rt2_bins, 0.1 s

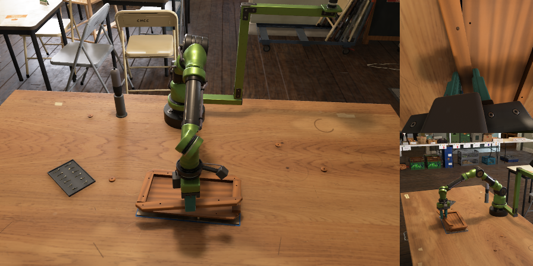R 518 64 70, 0 0 -100, -99 -14 0, 25. Camera 1166 121 830, -79 -4 -61, -6 100 1

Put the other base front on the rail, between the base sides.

0 128 127 124 128 128 117 254
